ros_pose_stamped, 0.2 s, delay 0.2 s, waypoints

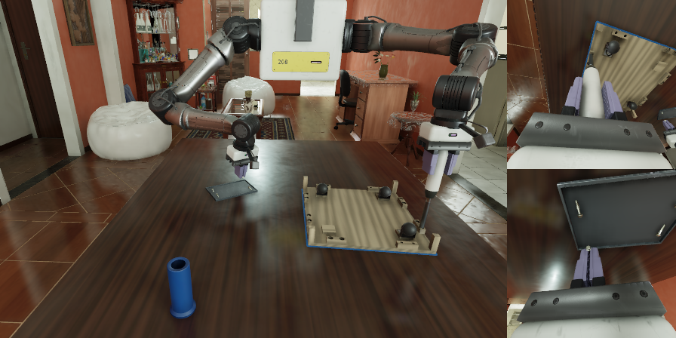R 321 -215 43, -18 -12 -98, 56 -83 0, 2. L 615 269 189, 3 -1 -100, 0 -100 1, 30. Base. Camera 1295 -159 466, -92 -1 -39, -1 100 1
right_pose: {position: {x: 0.3210, y: -0.2145, z: 0.0427}, orientation: {x: 0.950, y: 0.290, z: -0.106, w: 0.033}}
right_gripper: {position: 0.0017}
left_pose: {position: {x: 0.6152, y: 0.2689, z: 0.1887}, orientation: {x: 1.000, y: 0.000, z: 0.016, w: 0.004}}
left_gripper: {position: 0.0297}
base: {forward: 0.0000, left: 0.0000, turn_left: 0.000}

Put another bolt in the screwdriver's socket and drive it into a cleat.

right_pose: {position: {x: 0.3209, y: -0.2146, z: 0.0429}, orientation: {x: 0.952, y: 0.284, z: -0.106, w: 0.032}}
right_gripper: {position: 0.0004}
left_pose: {position: {x: 0.6153, y: 0.2683, z: 0.1832}, orientation: {x: 1.000, y: 0.000, z: 0.014, w: 0.003}}
left_gripper: {position: 0.0011}
base: {forward: 0.0000, left: -0.0001, turn_left: 0.000}
